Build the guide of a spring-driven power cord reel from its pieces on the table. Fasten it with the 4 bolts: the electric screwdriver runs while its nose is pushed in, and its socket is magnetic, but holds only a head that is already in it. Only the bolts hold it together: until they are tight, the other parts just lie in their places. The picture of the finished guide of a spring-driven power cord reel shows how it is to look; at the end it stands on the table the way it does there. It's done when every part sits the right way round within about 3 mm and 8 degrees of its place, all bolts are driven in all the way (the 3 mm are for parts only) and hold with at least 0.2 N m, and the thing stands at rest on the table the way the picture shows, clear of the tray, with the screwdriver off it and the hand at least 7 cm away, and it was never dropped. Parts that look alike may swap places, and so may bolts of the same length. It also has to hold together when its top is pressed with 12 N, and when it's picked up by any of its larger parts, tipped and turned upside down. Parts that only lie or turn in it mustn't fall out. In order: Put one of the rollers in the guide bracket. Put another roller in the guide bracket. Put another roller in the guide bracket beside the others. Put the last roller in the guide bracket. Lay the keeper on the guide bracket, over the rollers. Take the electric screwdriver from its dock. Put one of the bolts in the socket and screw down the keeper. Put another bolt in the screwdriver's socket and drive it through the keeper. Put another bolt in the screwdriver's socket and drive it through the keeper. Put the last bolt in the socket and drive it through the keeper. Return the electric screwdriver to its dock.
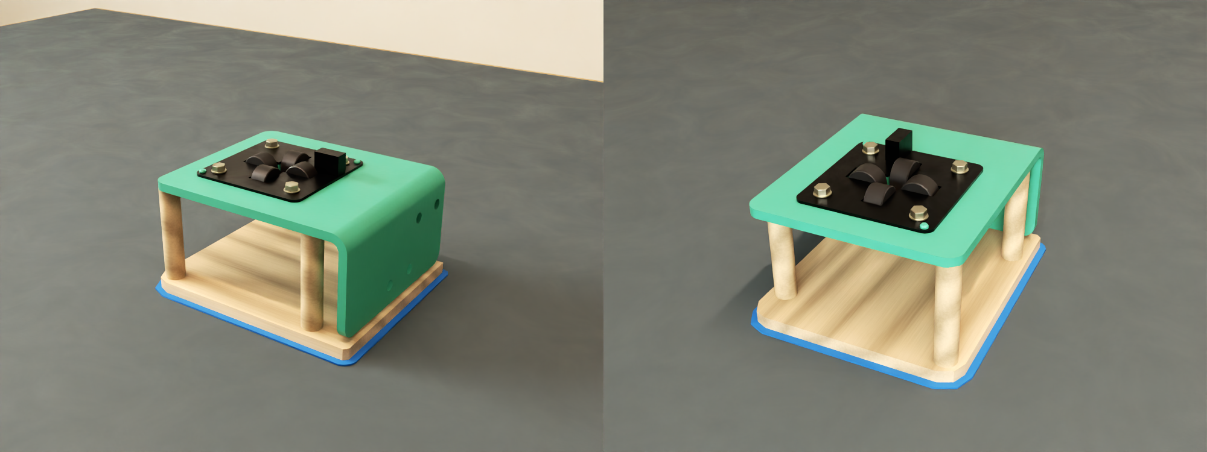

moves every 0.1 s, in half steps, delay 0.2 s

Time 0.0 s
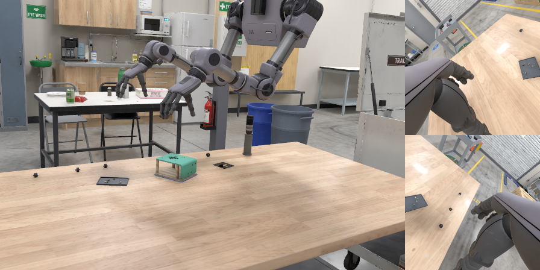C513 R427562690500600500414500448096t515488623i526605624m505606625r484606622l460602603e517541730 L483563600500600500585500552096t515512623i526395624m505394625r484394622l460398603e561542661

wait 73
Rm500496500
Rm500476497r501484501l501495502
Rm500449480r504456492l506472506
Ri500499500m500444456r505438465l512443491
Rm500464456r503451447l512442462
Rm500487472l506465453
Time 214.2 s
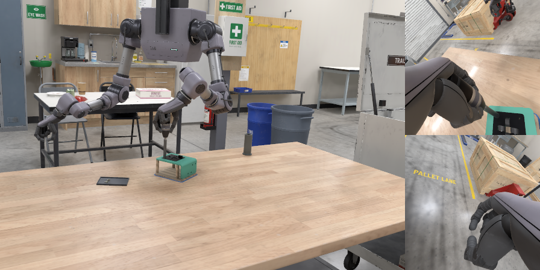C513 R316630726501600490400501501002t515534609i522558610m505544574r489540566l473538559e388576797 L468590655496600501600504505025t515472624i522432625m505432625r488457556l472460551e524570722

Li500515496m499514494
Li500515496m499514494
Li500515496m499514494
L501506502i500515496m499514494
L501502502i500515495m499514494
L502498499i500515495m499514494
L501492497i500515495m499514494
L499480498i500515496m499514494
L496466497500502500500i500515496m499515494
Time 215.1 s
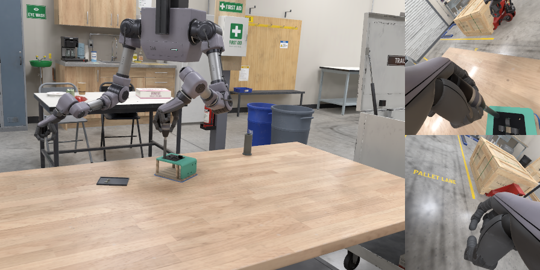C513 R316630726501600490400501501002t515534609i522558610m505544574r489540566l473538559e388576797 L468589655496600501600504505025t515472624i522432625m505432625r488457556l472460551e524570721

L485454501498506505500i500515496m499515494
L470458511498508513500i500515495m499515494
L449460523497512520500i500515495m499515494
L430462530497518529500i500515495m499515494
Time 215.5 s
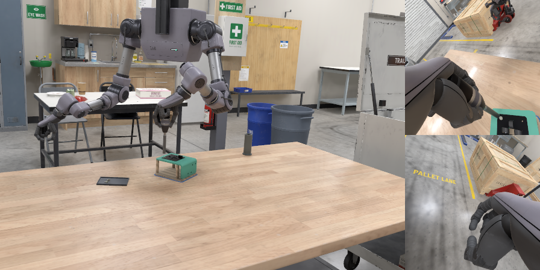C513 R316630726501600490400501501002t515534609i522558610m505544574r489540566l473538559e388576797 L466582655494600500600506503025t515472624i522432625m505432625r488457556l472460551e524569719

L417464531495520534500i500515496m499515494
L411468529496520536500i500515496m499515494
L407468529497522538500i500515496m499515494
L408468528499522537500i500515496m499515494
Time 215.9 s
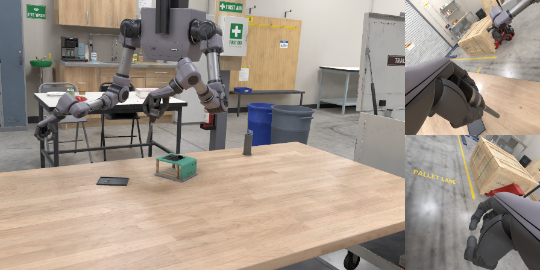C513 R316630726501600490400501501002t515534609i522558610m505544574r489540566l473538559e388576797 L450575661473596500596526490025t515472624i522432625m505432625r488457556l472460551e514572721

L411466529502522538500i500515495m499515494
L411466529502522538500i500515495m499515494
L419470527503520535500i500515495m499515494
L425472526505518531500i500515496m499514494
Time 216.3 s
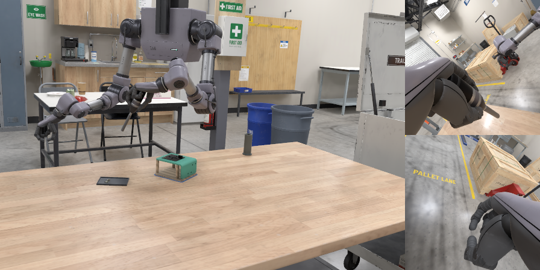C513 R316630726501600490400501501002t515534609i522558610m505544574r489540566l473538559e388576797 L430567668449586506582551475025t515472624i522432625m505432625r488457556l472460551e501572723

L443478521504514525500i500515496m499514494
L459484513502510517500i500515496m499514494
L479492507502506508500i500515496m499515494
L494496501502502504500i500515495m499515494
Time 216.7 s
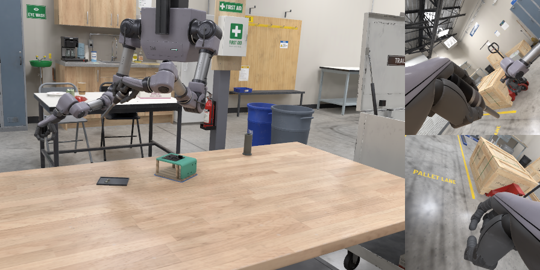C513 R316630726501600490400501501002t515534609i522558610m505544574r489540566l473538559e388576797 L414562673433573515566567468025t515472624i522432625m505432625r488457556l472460551e491571724

Li500515495m499515494
Li500515495m499514494
Li500515496m499514494
Li500515496m499514494
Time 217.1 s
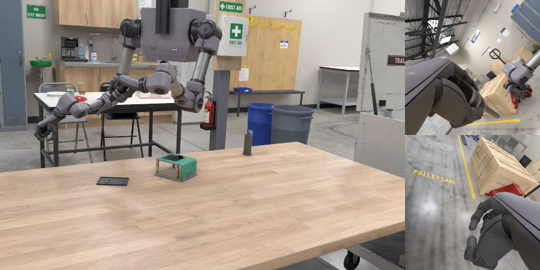C513 R316630726501600490400501501002t515534609i522558610m505544574r489540566l473538559e388576797 L413561674432571517564569467025t515472624i522432625m505432625r488457556l472460551e490571724

Li500515496m499514494
Li500515495m499515494
Li500515495m499515494
Li500515495m499514494
Li500515496m499514494
Li500515496m499514494
Li500515496m499514494
Li500515495m499515494
Li500515495m499515494
Li500515495m499514494
Li500515496m499514494
Li500515496m499514494
Li500515496m499514494
Li500515495m499515494
Li500515495m499515494
Li500515495m499514494
Li500515496m499514494
Li500515496m499514494
Lt504471489i500515496m499514494
Li500515495m499515494
Li500515495m499514494
Li500515495m499514494
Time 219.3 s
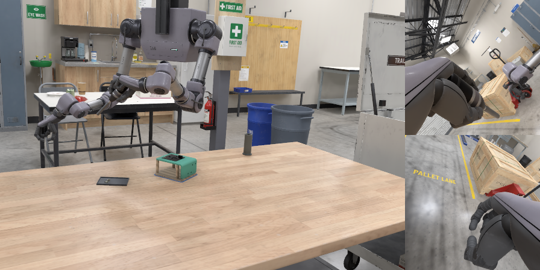C513 R316630726501600490400501501002t515534609i522558610m505544574r489540566l473538559e388576797 L413561674432571517564569467025t515472624i522432625m505432625r488457556l472460551e490571724

Li500515496m499514494
Li500515496m499514494
Li500515496m499514494
Li500515495m499514494
Li500515495m499514494
Li500515495m499514494
R500500500500506500500 Li500515496m499514494
R504500503500518500500 Li500515496m499514494
R505500502500518500500 Li500515496m499514494
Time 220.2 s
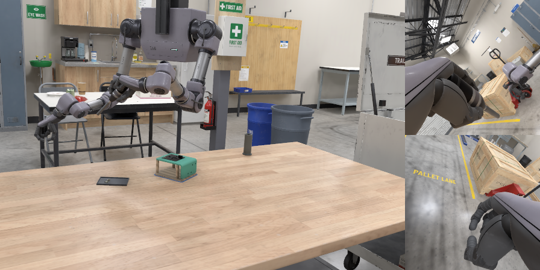C513 R316630726501600491400501502002t515534609i522558610m505544574r489540566l473538559e388576797 L413561674432571517564569467025t515472624i522432625m505432625r488457556l472460551e490571724

Li500515495m499514494
Lt503471489i500515495m499514494
Li500515495m499514494
Li500515496m499514494
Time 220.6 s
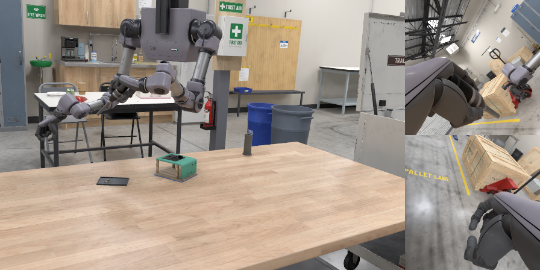C513 R316630726500600490401501510002t515534609i522558610m505544574r489540566l473538559e389576795 L413561674432571517564569467025t515472624i522432625m505432625r488457556l472460551e490571724

Li500515496m499514494
Li500515496m499514494 B503505507
Li500515495m499514494 B507515519
Li500515495m499514494 B512527535
Li500515495m499514494 B517538548
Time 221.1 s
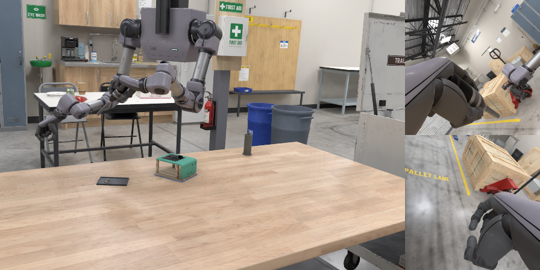C513 R317630724500600491400501509002t515534609i522558610m505544574r489540566l473538559e391576791 L415561673431571516564570468025t515472624i522432625m505432625r488457556l472460551e493571722

Li500515496m499514494 B521547560
Li500515496m499514494 B523554567
Li500515496m499514494 B525558572
Li500515495m499514494 B525558574
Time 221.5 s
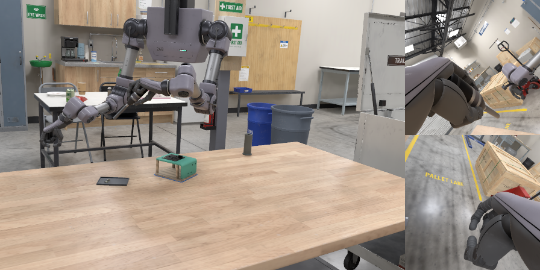C513 R341630689502600491400501494002t515534609i522558610m505544574r489540566l473538559e405576764 L445561653430571506569569478025t515472624i522432625m505432625r488457556l472460551e517571714

Li500515495m499514494 B524557573
Li500515495m499514494 B522552566
Li500515495m499514494 B520546559
Li500515496m499514494 B516537547
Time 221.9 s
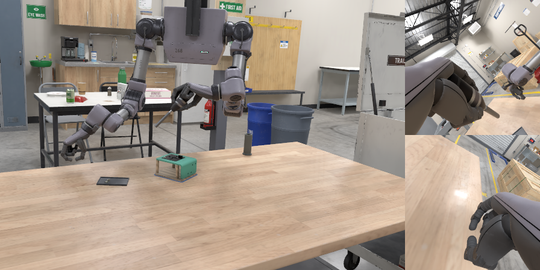C513 R383630646504600491404501472002t515534609i522558610m505544574r489540566l473538559e428576734 L492561633430571490572569493025t515472624i522432625m505432625r488457556l472460551e549571708

Li500515496m499514494 B511526533
Li500515495m499514494 B507515520
Li500515495m499514494
Li500515495m499514494
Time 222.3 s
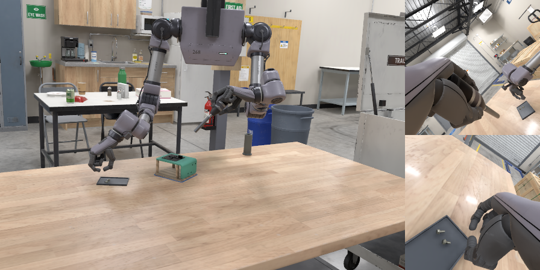C513 R413631626505600492408501460002t515534609i522558610m505544574r489540566l473538559e443576721 L523561627432571482572569503025t515472624i522432625m505432625r488457556l472460551e566571709

Li500515495m499514494
Li500515496m499514494
Li500515496m499514494
Li500515496m499514494
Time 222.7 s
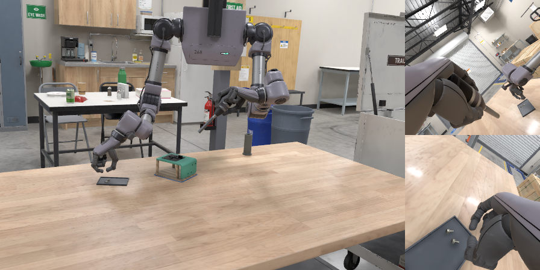C513 R412630626505600492408501460002t515534609i522558610m505544574r489540566l473538559e442576721 L522561627432571481572569503025t515472624i522432625m505432625r488457556l472460551e565571709

Li500515495m499514494
Li500515495m499514494
Li500515495m499514494
Li500515495m499514494
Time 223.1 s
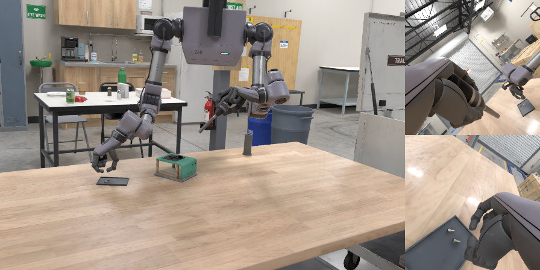C513 R413630626505600492408501460002t515534609i522558610m505544574r489540566l473538559e443576721 L523561627432571481572569503025t515472624i522432625m505432625r488457556l472460551e566571708

Li500515495m499514494
Li500515495m499514494
Li500515496m499514494
Li500515496m499514494
Li500515496m499514494
Li500515495m499514494
Li500515495m499514494
R504504498 Li500515495m499514494
R509512495 Li500515495m499514494
R514520493 Li500515495m499514494
R516526492 Li500515495m499514494
R512526493 Li500515496m499514494
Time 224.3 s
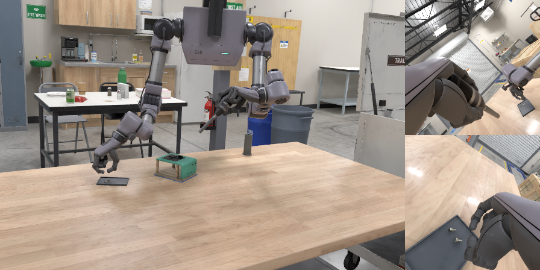C513 R414632625505600492408501460002t515534609i522558610m505544574r489540566l473538559e444576720 L523561627432571481572569503025t515472624i522432625m505432625r488457556l472460551e566571708

R507522496 Li500515496m499514494
R502516499 Li500515496m499514494
R500512500 Li500515495m499514494
Li500515495m499514494
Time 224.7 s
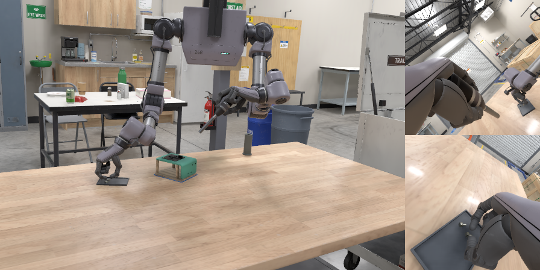C513 R416637624505600492408501460002t515534609i522558610m505544574r489540566l473538559e446576718 L523561627432571481572569503025t515472624i522432625m505432625r488457556l472460551e566571708

Rt500502500i500499500 Li500515495m499514494
R498502501t500505500i500495500 Li500515495m499514494
Rt500506500 Li500515495m499514494
Ri500495500 Li500515495m499514494
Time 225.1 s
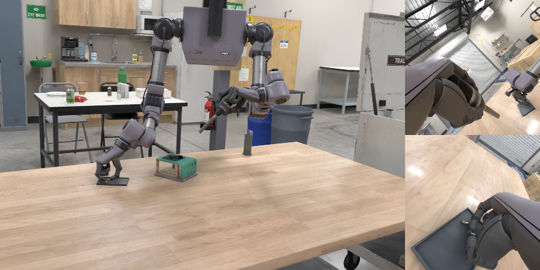C513 R416638624505600492408501460001t515535609i522558610m505544574r489540566l473538559e446576718 L523561627432571481572569503025t515472624i522432625m505432625r488457556l472460551e566571708

R500502500t500503500i500495500 Li500515496m499514494
Rt500499500i500499500 Li500515496m499514494
Rt500501499i500498499m500500499 Li500515496m499514494
R501504502t501503497i500497497m500500497r500501498l500500498 Li500515495m499514494
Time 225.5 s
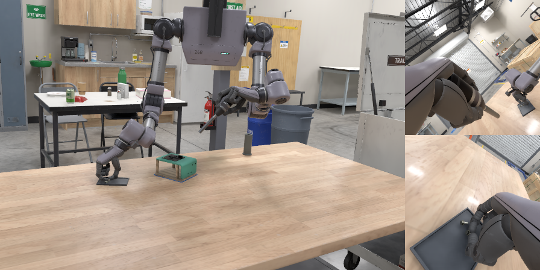C513 R416638624505600492408501460000t515539609i521552610m505544574r489540566l473538559e446576718 L523561627432571481572569503025t515472624i522432625m505432625r488457556l472460551e566571709

R501506502t501503498r500500497 Li500515495m499514494
Rt501504499m500500497l500500497 Li500515495m499514494
Ri500497499m500500497r500500497 Li500515495m499514494
R503500501m500500497l500500498 Li500515495m499514494
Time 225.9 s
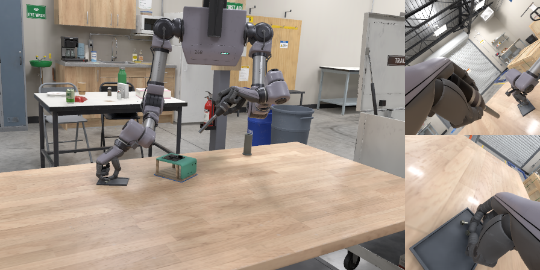C513 R416639624505600492408501460000t515540607i521552609m505544572r489540564l473538557e446576718 L523561627432571481572569503025t515472624i522432625m505432625r488457556l472460551e566571709

R501498502m500500497r500501498l500501498 Li500515495m499514494
R500490500i500496498r500501498 Li500515496m499514494
R499480498t501502499 Li500515496m499514494
R499468498m500500499 Li500515496m499514494
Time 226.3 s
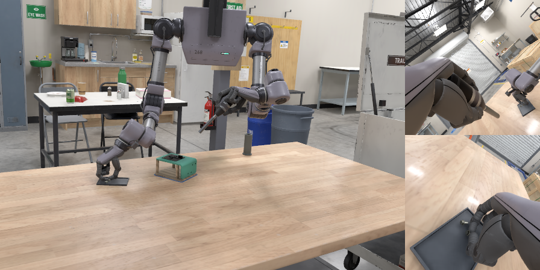C513 R416638624505600492408501460000t515540608i521553610m505544568r489541561l473538555e446576719 L523561627432571481572569503025t515472624i522432625m505432625r488457556l472460551e566571709

R499460498t501504498i500495497m500500498r500500499l500501499 Li500515495m499514494
R500466500m500501498r500501498l500501498 Li500515495m499514494
R500474500t501505498i500494497m500501498 Li500515495m499514494
R500486500i499494496m500501498r500501498 Li500515495m499514494
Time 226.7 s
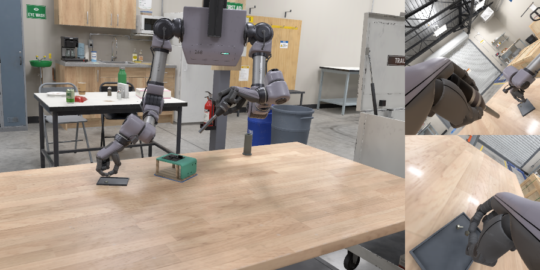C513 R416631624505600492408501460000t515540608i521552610m505544566r488541559l473539554e445576720 L523561627432571481572569503025t515472624i522432625m505432625r488457556l472460551e566571708

Rm500500498r500501498l500501499 Li500515495m499514494
Rt501503499i499496498r500500499l500500499 Li500515495m499514494
Rm500500501r500499501l500499500 Li500515496m499514495
Rm500500502r500499502l500499501 Li500515496m499514494
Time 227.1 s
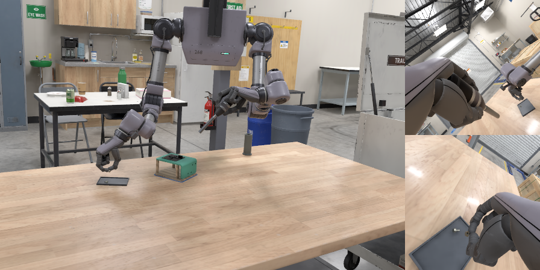C513 R416629624505600492408501460000t515540608i521552610m505545564r488543557l472540552e445576720 L523561627432571481572569503025t515472624i522432625m505432625r488457556l472460551e566571708

Ri500496497 Li500515496m499514494
Rm500499502l500500501 Li500515495m499514494
Rr500500501l500500501 Li500515495m499514494
Li500515495m499514494
Li500515495m499514494
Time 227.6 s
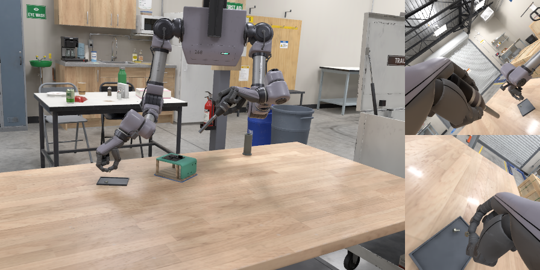C513 R416629624505600492408501460000t515540608i521551610m505544567r488542559l473539554e445576720 L523561627432571481572569503025t515472624i522432625m505432625r488457556l472460551e566571709

Li500515495m499514494
Li500515496m499514494
Li500515496m499514494
Li500515496m499514494
Li500515495m499514494
Li500515495m499514494
Li500515495m499514494
Li500515495m499514494
Li500515495m499514494
Li500515495m499514494
Li500515496m499514494
R500500500500498500500 Li500515496m499514494
R508496498501494497500t502503499 Li500515496m499514494
R516494496502488492500 Li500515495m499514494
R534488491507476483500 L497508499499500503500i500515495m499514494
R550482487511464474500 L490520498498500505500i500515495m499514494
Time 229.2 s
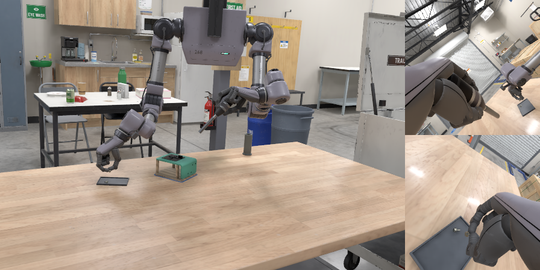C513 R417628624507599492410503457000t515540608i521551610m505544567r488542559l473539554e445576720 L523561627432571481572569503025t515472624i522432625m505432625r488457556l472460551e566571709

R564478484515456469500 L478544498498500513500i500515495m499514494
R574476481519450467500 L468564494494500519500i500515495m499514494
R579476483523446467500 L459580495492502523500i500515495m499514494
R581474482529446469500 L454588495491502525500i500515496m499514495
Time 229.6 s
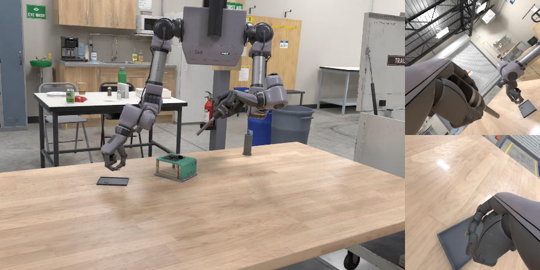C513 R429625622525597506427523436000t515540608i521551610m505544567r488542559l473539554e444575716 L519568627428566480567574502025t515472624i522432625m505432625r488457556l472460551e563572712

R582474479531446472500 L454588495492502527500i500515496m499514495
R582476479532446474500 L460582494493500524500i500515496m499514494
R585478480535446477500 L470564495494500519500i500515496m499514494
R583480481537446480500 L480542497497500511500i500515496m499514494
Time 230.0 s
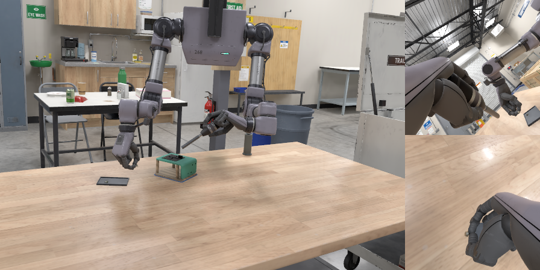C513 R447620620536585537463550422000t515540608i521551610m505544567r488542559l473539554e448571699 L509586626416550478552585496025t515472624i522432625m505432625r488457556l472460551e561572710

R578480481535450486500 L490520498498500505500i500515495m499514494
R573482484533454489500 Li500515495m499514494
R560484489526464493500 Li500515495m499514494
R542486494519474497500 L500500500i500514495m499514494
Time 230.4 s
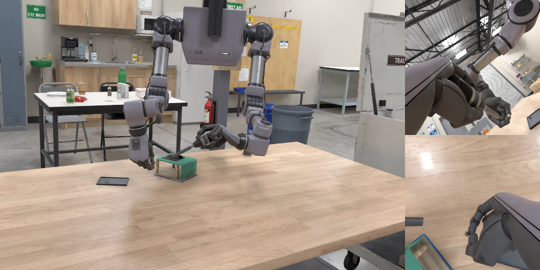C513 R463615617526567570500572431000t515540608i521551610m505544567r488542559l473539554e459558678 L505594625412542477544589494025t515472624i522432625m505432625r488457556l472460551e560571708

R520492499511486499500 L500500500i500514495m499514494
R506498499 Li500514495m499514494
Lt504471489i500515496m499514494
R500500500 Li500515496m499514494
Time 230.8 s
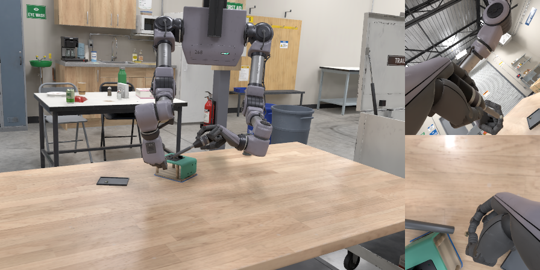C513 R471612616515557581513580442000t515540608i521551610m505544567r488542559l473539554e463550670 L505594625412542477545589494025t515472624i522432625m505432625r488457556l472460551e560571708

Li500515496m499514494
Li500515495m499514494
Li500515495m499514494
Li500515495m499514494
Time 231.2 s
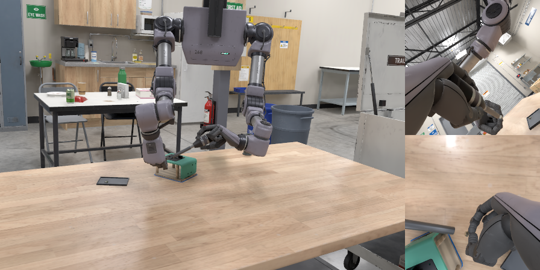C513 R471612616515557581513580441000t515540608i521551610m505544567r488542559l473539554e463550670 L505594625413542477545589494025t515472624i522432625m505432625r488457556l472460551e560571708

Li500515496m499514495
Li500515496m499514495
Li500515496m499514494
Li500515496m499514494
Li500515496m499514494
Li500515495m499514494
Li500515495m499514494
Li500515495m499514494
Li500514495m499514494
Li500514495m499514494
Li500515496m499514494
Lt503471489i500515496m499514494
Li500515496m499514494
Li500515495m499514494
Li500515495m499514494
R503500501 Li500515495m499514494
R507500501 Li500514496m499514494
R512498501 Li500514496m499514494
R512496501 Li500514496m499514494
R512494501 Li500515496m499514494
R513494502 Li500515496m499514494
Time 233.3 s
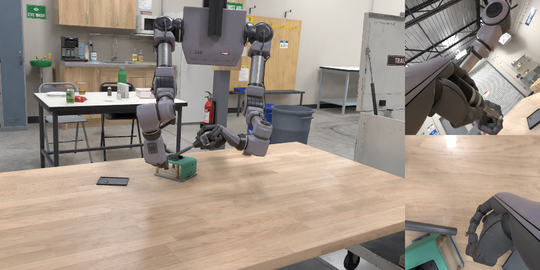C513 R473612616515557581513580441000t515540608i521551610m505544567r488542559l473539554e464551671 L505594625413542477545589494025t515472624i522432625m505432625r488457556l472460551e560571708

R511494503 Li500515495m499514494
R507494501 Li500515495m499514494
Li500515495m499514494
Li500514496m499514494
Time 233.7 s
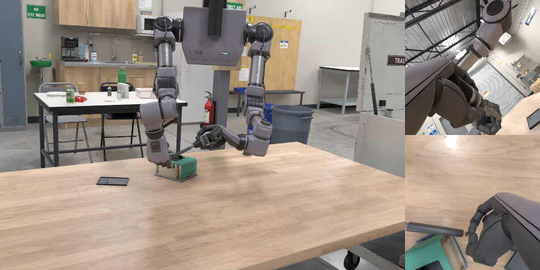C513 R475611617515557581513580441000t515540608i521551610m505544567r488542559l473539554e466551672 L505594625413542477545589494025t515472624i522432625m505432625r488457556l472460551e560571708

R500500500 Li500514496m499514494
Li500514496m499514494
Li500514496m499514494
Li500515495m499514494
Li500515495m499514494
R502500499 Li500514496m499514494
R503500501 Li500514496m499514494
Li500514496m499514494
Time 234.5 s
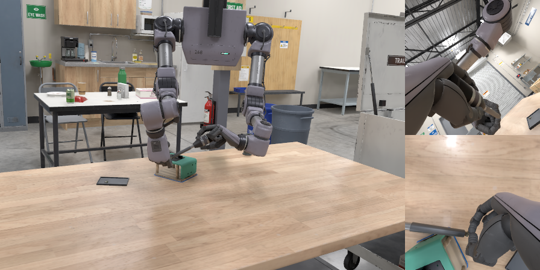C513 R475610617515557581513580441000t515540608i521551610m505544567r488542559l473539554e466551671 L505594625413542477545589494025t515472624i522432625m505432625r488457556l472460551e560571708

R503498501 Li500515496m499514494
R504498500 Li500515496m499514494
Li500515496m499514494
R503498501493504499500 Li500514495m499514494
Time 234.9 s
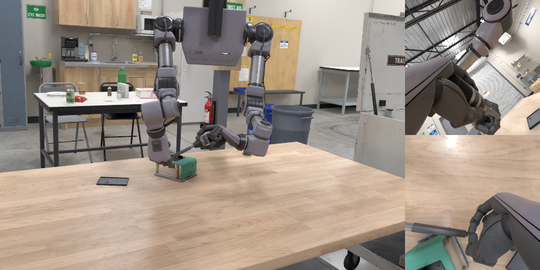C513 R476610617515557581513580441000t515540608i521551610m505544567r488542559l473539554e466551672 L505594625413542477545589494025t515472624i522432625m505432625r488457556l472460551e560571708

R501498502482510496500 Li500514495m499514494
R500498504475514491500 Li500514495m499514494
R500498504472514490500 Li500514496m499514494
R499498503473514492500 Li500514496m499514494
